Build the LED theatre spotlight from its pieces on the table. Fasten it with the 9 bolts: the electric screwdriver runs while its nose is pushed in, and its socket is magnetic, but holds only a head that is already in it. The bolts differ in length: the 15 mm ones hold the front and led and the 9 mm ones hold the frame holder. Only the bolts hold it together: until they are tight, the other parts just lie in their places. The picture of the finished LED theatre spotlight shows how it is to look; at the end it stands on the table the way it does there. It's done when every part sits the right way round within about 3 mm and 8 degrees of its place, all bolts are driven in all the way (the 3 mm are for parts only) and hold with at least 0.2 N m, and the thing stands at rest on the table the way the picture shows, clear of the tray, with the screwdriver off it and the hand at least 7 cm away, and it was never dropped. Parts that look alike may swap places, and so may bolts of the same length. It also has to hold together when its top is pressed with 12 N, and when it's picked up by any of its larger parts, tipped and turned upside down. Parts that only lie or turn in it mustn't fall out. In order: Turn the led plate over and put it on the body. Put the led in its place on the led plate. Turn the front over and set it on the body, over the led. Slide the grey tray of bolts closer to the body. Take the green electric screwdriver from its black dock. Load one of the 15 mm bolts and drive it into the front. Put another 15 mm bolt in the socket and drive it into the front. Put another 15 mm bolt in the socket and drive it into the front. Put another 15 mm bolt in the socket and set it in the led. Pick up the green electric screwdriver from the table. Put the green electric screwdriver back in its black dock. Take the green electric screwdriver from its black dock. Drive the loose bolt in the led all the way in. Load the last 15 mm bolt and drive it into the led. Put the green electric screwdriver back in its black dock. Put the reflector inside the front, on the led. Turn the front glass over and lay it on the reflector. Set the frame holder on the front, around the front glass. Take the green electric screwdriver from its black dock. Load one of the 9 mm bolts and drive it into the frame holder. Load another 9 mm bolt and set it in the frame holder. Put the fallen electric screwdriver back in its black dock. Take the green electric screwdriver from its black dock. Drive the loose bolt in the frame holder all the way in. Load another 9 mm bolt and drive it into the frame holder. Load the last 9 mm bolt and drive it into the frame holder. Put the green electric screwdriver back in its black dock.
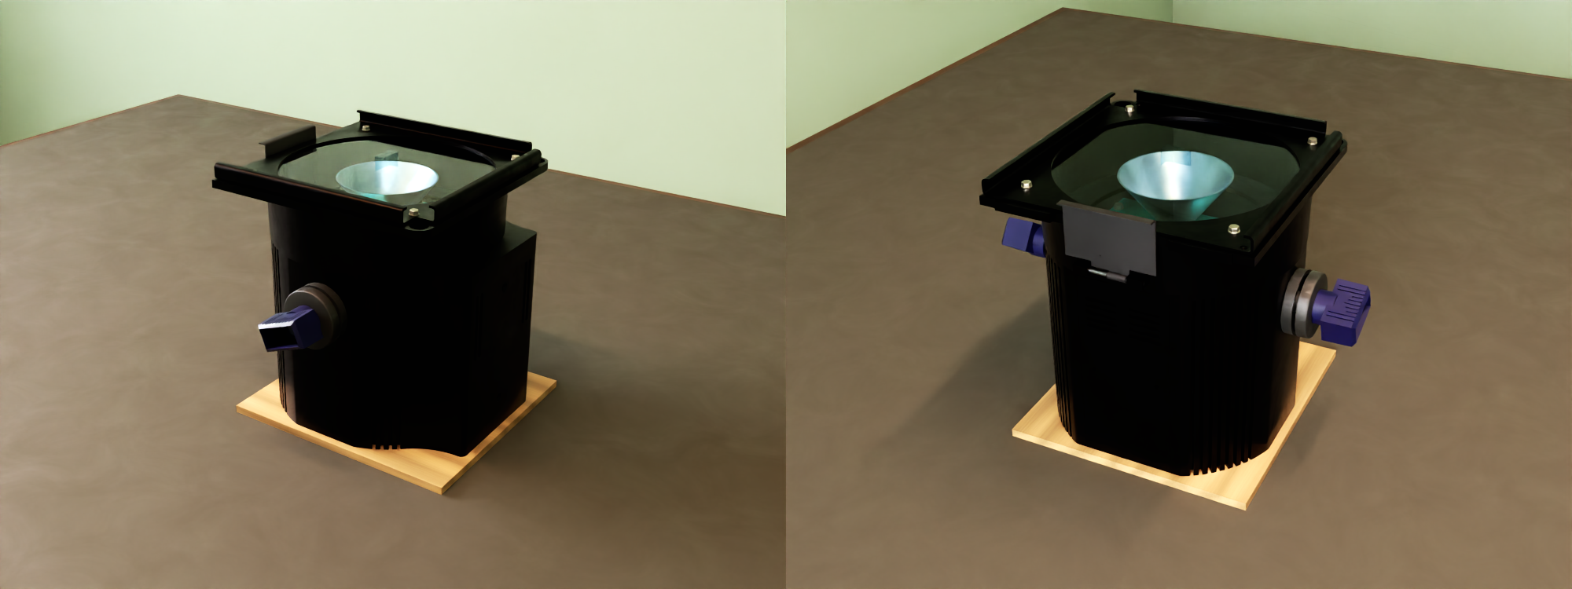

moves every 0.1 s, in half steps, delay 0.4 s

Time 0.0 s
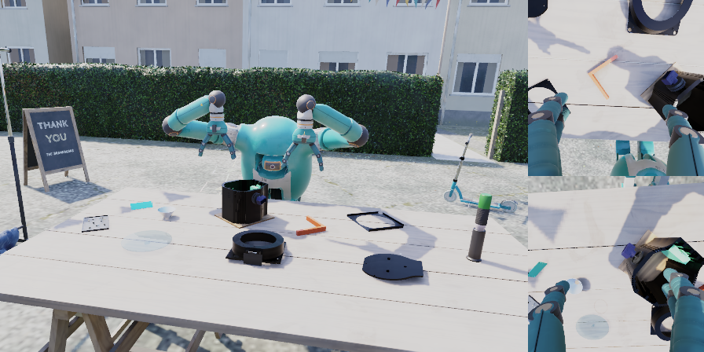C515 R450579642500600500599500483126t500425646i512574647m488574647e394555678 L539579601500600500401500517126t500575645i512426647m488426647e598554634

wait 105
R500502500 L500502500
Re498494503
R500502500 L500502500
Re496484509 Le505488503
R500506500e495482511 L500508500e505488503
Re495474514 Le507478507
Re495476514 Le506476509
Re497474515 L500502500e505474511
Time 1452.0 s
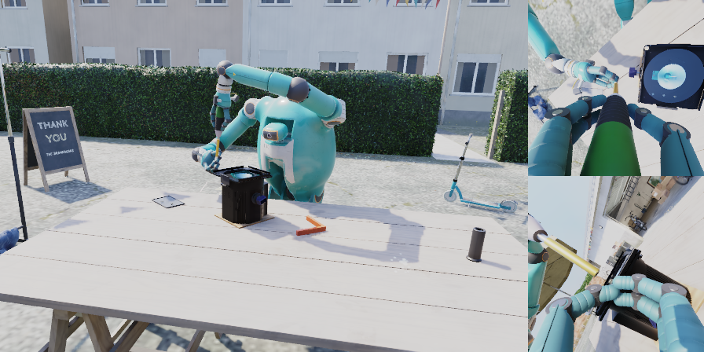C515 R450590650551497414455584470000t500496628i512505630m488504630e435595773 L453549642488598518563522426026t500522645i512479646m488478646e530508611

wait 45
R500498500
R503490500
R504482498
R503486500
R500492500
R500494500
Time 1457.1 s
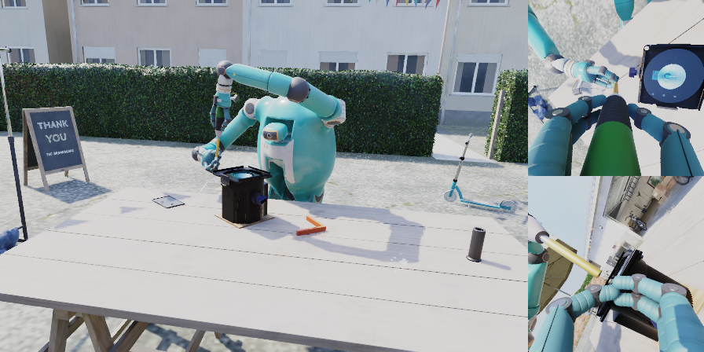C515 R450590650551496414455584470000t500496628i512505630m488504630e435595773 L453549642488598518563522426026t500522645i512479646m488478646e530508611

R501494498
R504498498
R505500496
R505500496
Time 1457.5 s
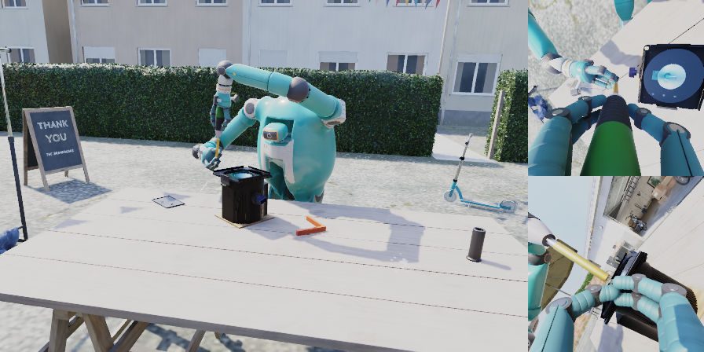C515 R450587649551497414455584470000t500496628i512505630m488504630e434593773 L453549642488598518563522426026t500522645i512479646m488478646e530508611

R503500495502500501500 L500498500500498500500
R501500498505500506500 L500498500501490498500
R499498502509500511500 L499498502502482497500
R498496503512498514500 L499498502503466495500
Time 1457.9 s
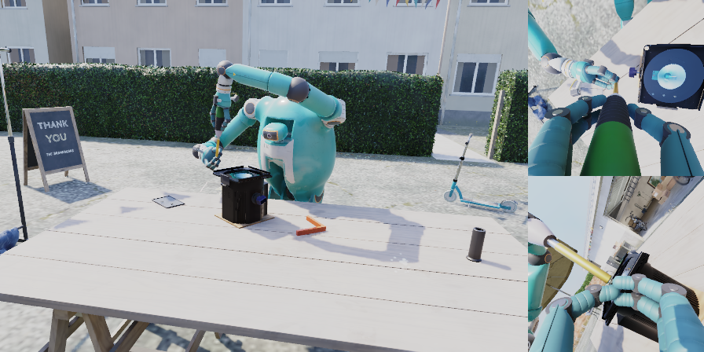C515 R451586649551496414455584470000t500496628i512505630m488504630e433593773 L453549642488598518563522426026t500522645i512479646m488478646e530508611

R498498503512498511500 L499498502505452493500e505486503
R497498500507500507500 L500498500506446492500
R500498500 L500498500507446490500
L500500500507446490500
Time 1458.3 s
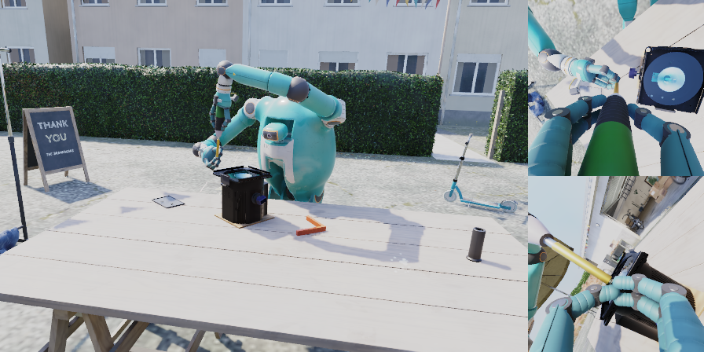C515 R451586648551502414452583473000t500496628i512505630m488504630e430590773 L453549642488598518569521431026t500522644i512479646m488478646e530508611

R500498500 L499498502506446492500
L499496502506446492500e503482507
L499498502506446492500
L499498502507446490500
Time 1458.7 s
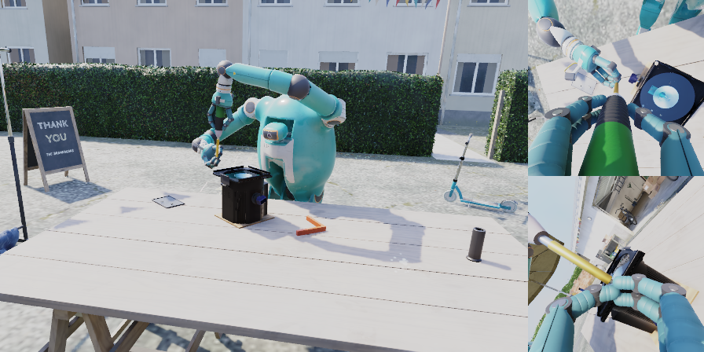C515 R451586649551510415447582478000t500496628i512505630m488504630e425584774 L453549642488598517591518462026t500522644i512479646m488478646e531506612

R500500500 L500500500507446490500
L500498500504446491500
R500498500502500501500t500502499i500498499m500498499 L502496501503454492500
R500498500505500506500t500501500m500499500 L502498501502484497500
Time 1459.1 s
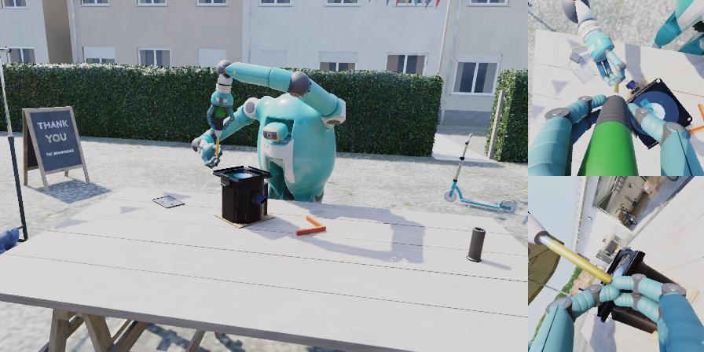C515 R451586649551510415447582478000t500496628i512505630m488504630e425583774 L453548643487598516599512503026t500522644i512479646m488478646e531503613

R499498502510498510500 L500498500500514503500e501498498
R499498502512498511500t500502499m500498499 L500498500497534508500
R499496502510500510500 L500498500494538508500
R499496502 L503498500497524505500
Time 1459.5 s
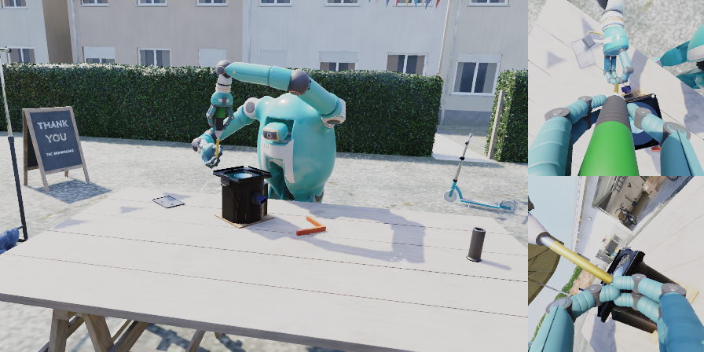C515 R451586649551510415447582478000t500496628i512505630m488504630e425583774 L453549643488598515591504540026t500522644i512479646m488478646e531501614

L502500501
Rt500501499 L500500500500502500500
hold
hold
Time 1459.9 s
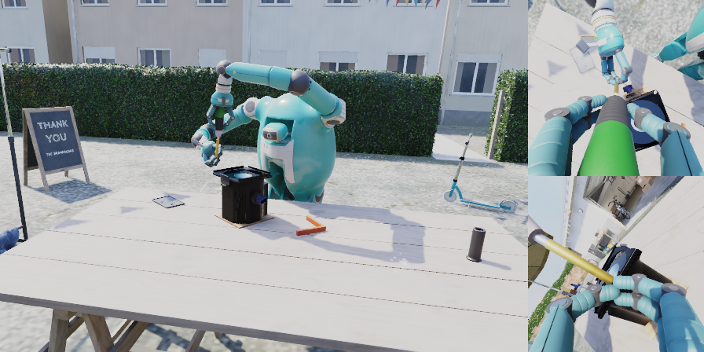C515 R450586649551521416441579484000t500496628i512505630m488504630e420574773 L453548643488598516597509523026t500522644i512479646m488478646e531502613

hold
hold
hold
hold
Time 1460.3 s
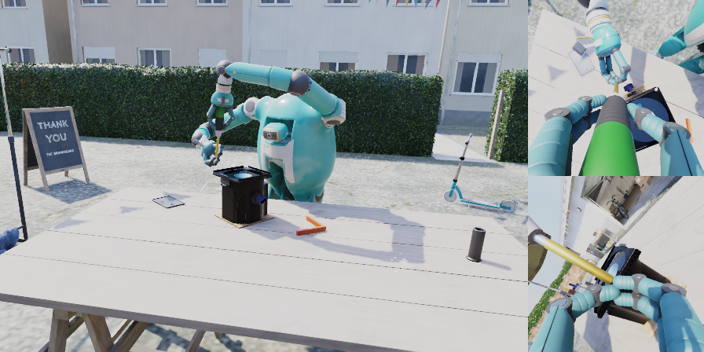C515 R450586649550521416441579484000t500496628i512505630m488504630e419574773 L453548643488598516598509519026t500522644i512479646m488478646e531502613

hold
R500500500
R500502500
R500504500
R499508502
R499512502m500499499
R498514503
hold
R500504500t500501500
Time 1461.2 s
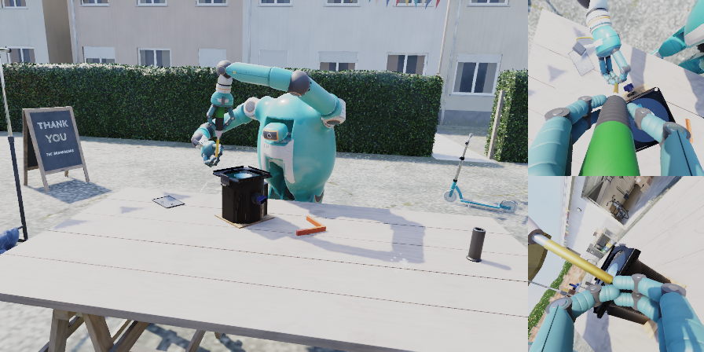C515 R450586649550521416441579484000t500496628i512505630m488504630e419574773 L453549643488598516598509519026t500522644i512479646m488478646e531502613

hold
Rm500499500
hold
hold
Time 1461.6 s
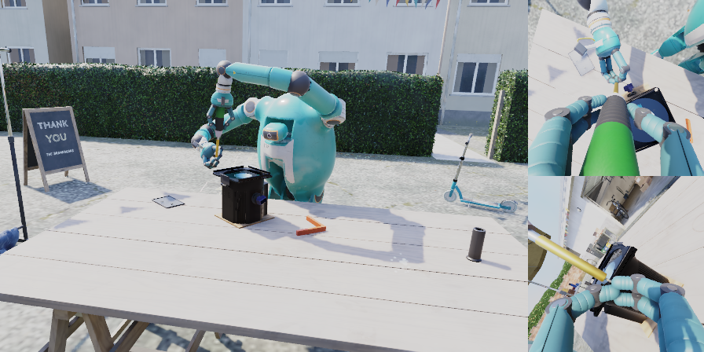C515 R450588650550521416441579484000t500496628i512503629m488504630e420576774 L453549643488598516598509519026t500522644i512479646m488478646e531502613

hold
hold
hold
hold
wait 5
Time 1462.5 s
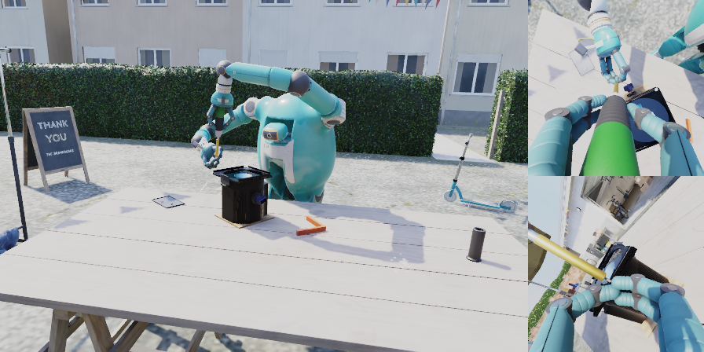C515 R450589650550521416441579484000t500496628i512503629m488505630e420576773 L453549643488598516598509519026t500522644i512479646m488478646e531502613

hold
hold
hold
hold
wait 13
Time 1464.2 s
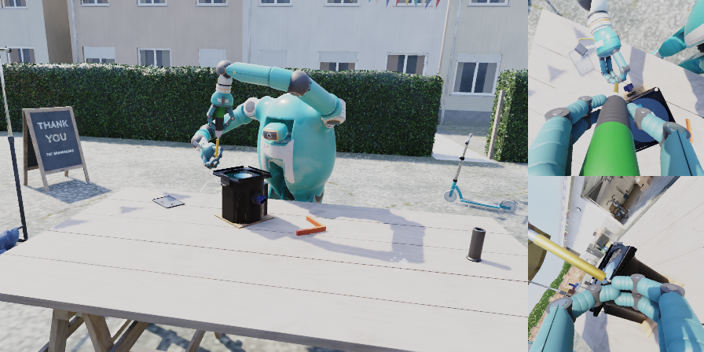C515 R450589650550521416441579484000t500496628i512503629m488505630e420576773 L453549643488598516598509519026t500522644i512479646m488478646e531502613

hold
hold
hold
hold
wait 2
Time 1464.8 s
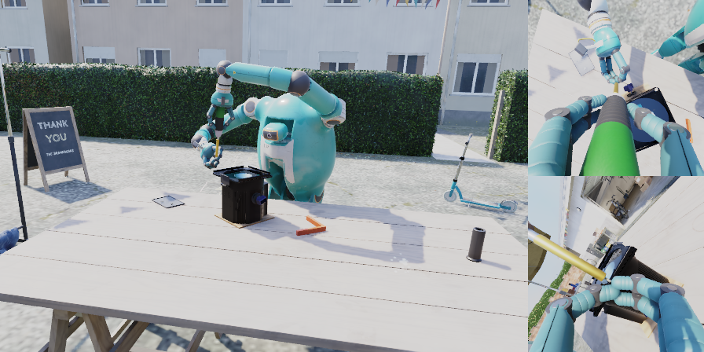C515 R450589650550521416441579484000t500496628i512503629m488505630e420576773 L453549643488598516598509519026t500522644i512479646m488478646e531502613

hold
hold
hold
hold
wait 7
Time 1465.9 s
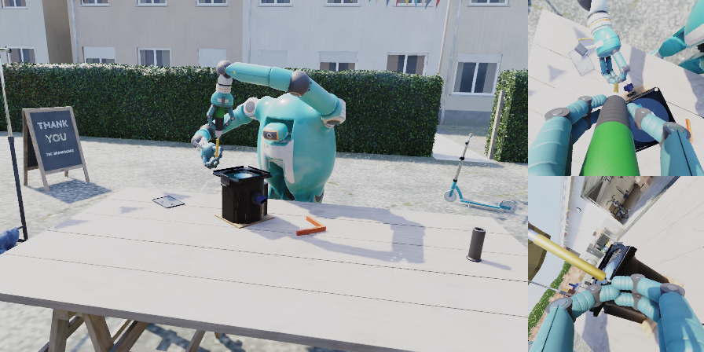C515 R450589650550521416441579484000t500496628i512503629m488505630e420576773 L453549643488598516598509519026t500522644i512479646m488478646e531502613

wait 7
R499500502
R496502509t500499500i500501501m500500499
R490502518t500498500i500503501m500501500
R487502522t500491501i500509501m500507500
R486504524t500491502i500509501m500508501
R490502515t500493501
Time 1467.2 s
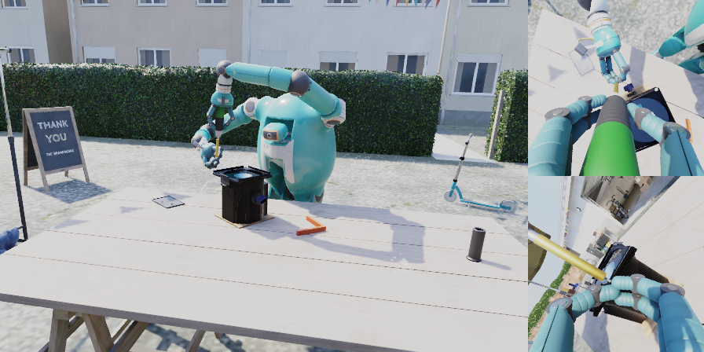C515 R450589650550521416441579484000t500496628i512503629m488505630e420576774 L453549643488598516598509519026t500522644i512479646m488478646e531502613

R497500505
Rm500501500
Lm500518493
hold
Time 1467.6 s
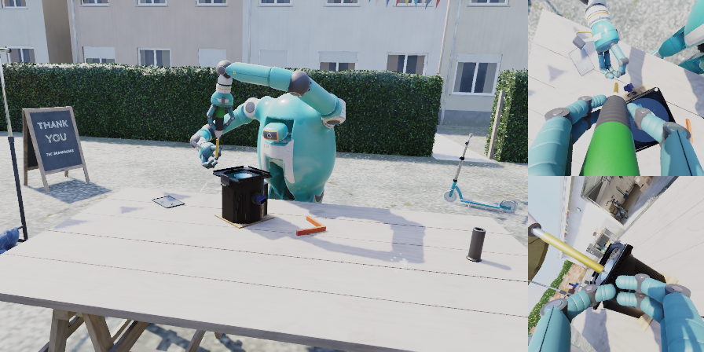C515 R448589653550521416441579485000t500491629i512508630m488508630e422576778 L453549643488598516598509519026t500522644i512479646m488478646e531502613

hold
hold
hold
hold
hold
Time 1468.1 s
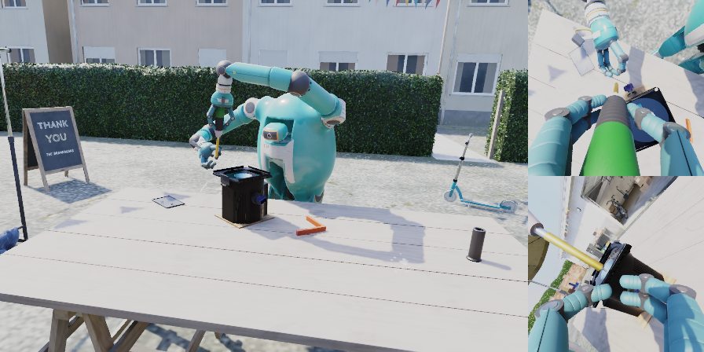C515 R447589655550521416441579484010t500486630i512513631m488513631e422576778 L453549643488598516598509519026t500522644i512479646m488478646e531502613

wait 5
R493504503502500504500 L500496500
R469518510515498517500 L503486500
R443534516527496531500 L514480500498500499500
R428548513537492541500 L548488509492500494500
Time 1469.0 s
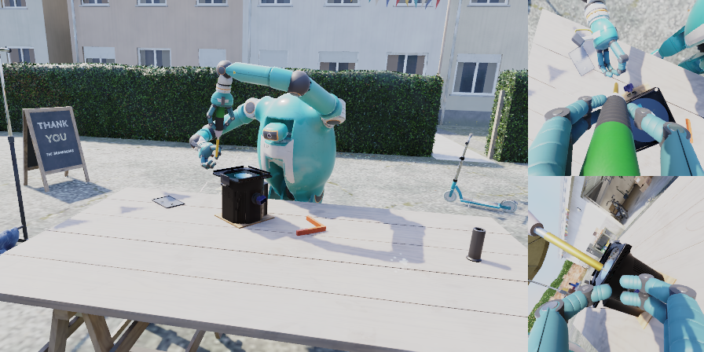C515 R447589655550521416441579484010t500486630i512513631m488513631e422576778 L453549643488598516598509519026t500522644i512479646m488478646e531502613

R422558507544490545500 L581504520486500492500e545470485
R420560500545488548500 L596510523482500490500
R420560500547486548500 L594512522482500490500
R421564498548486546500 L581518517487500491500
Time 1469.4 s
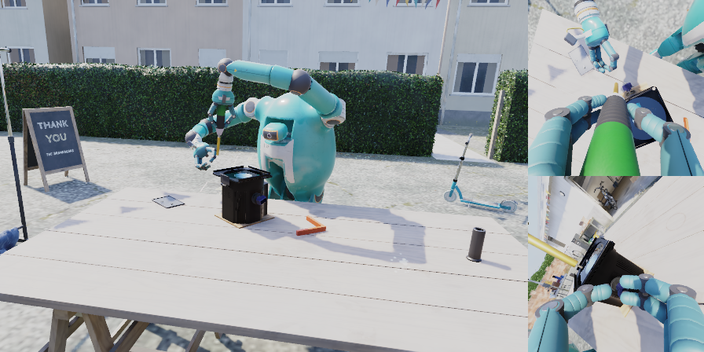C515 R438595657547540422429570493010t500486630i512513631m488513631e419568778 L455546643488598515598509519026t500522644i512479646m488478646e532501613

R417562496550484544500 L561524511490500493500
R420560496551482543500 L533528506495500494500
R423558498552480541500 L510526502
R427560500550480537500 L500516500
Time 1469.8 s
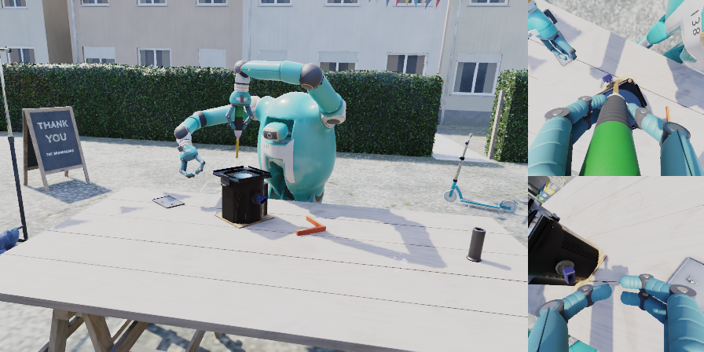C515 R423608658536574442411546503010t500486630i512513631m488513631e411557765 L473549647494600503598505518026t500522644i512479646m488478646e542495610

R437560503543484530500e510502405
R463560504528490519500
R487560501
R497552500502498504500
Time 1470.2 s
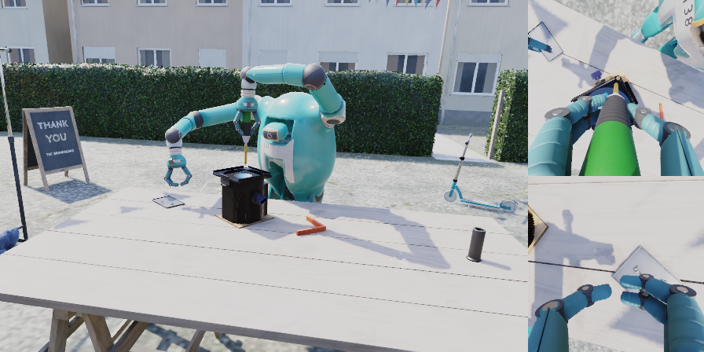C515 R402623658511598483401511500010t500486630i512513631m488513631e409555744 L482555649498600499598502518026t500522644i512479646m488478646e545496608

R500536500
R501518498
hold
hold
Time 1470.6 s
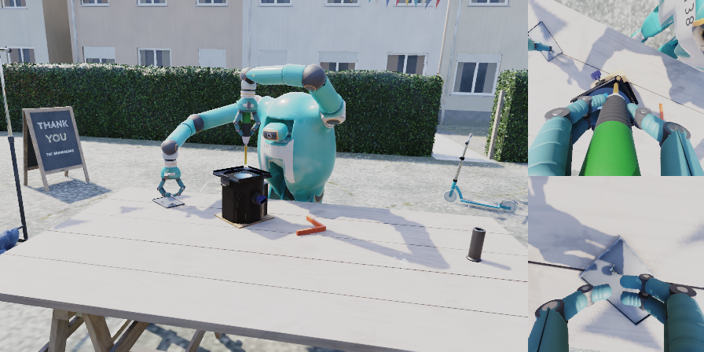C515 R395636659500600500400500495010t500486630i512513631m488513631e411558730 L482555648498600499598502518026t500522644i512479646m488478646e545496607

hold
hold
R500500500
hold
hold
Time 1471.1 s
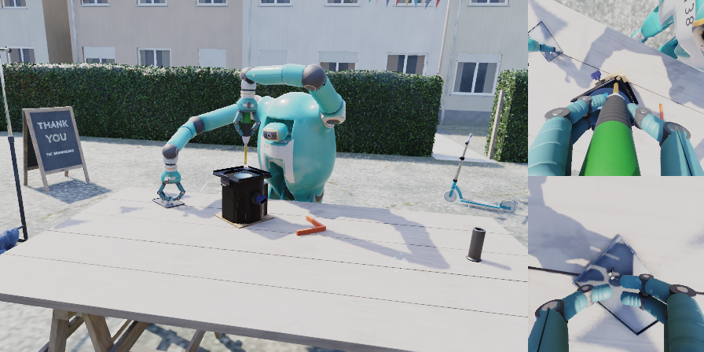C515 R395640659499600500400499495010t500486630i512513631m488513631e412561729 L481555648498600499598502518026t500522644i512479646m488478646e545496607

hold
hold
hold
hold
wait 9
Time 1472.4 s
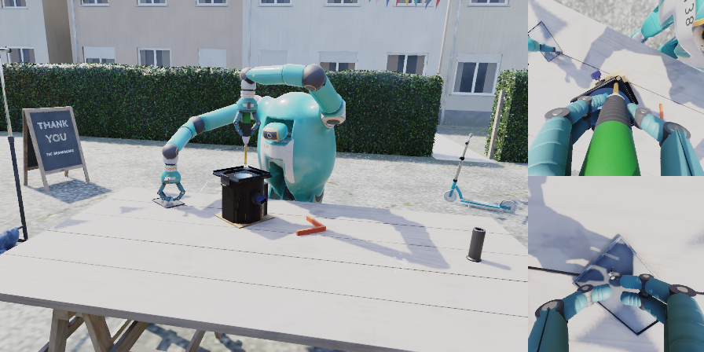C515 R395640659499600500400499495010t500486630i512513631m488513631e412561729 L481555648498600499598502518026t500522644i512479646m488478646e545496607

hold
hold
hold
hold
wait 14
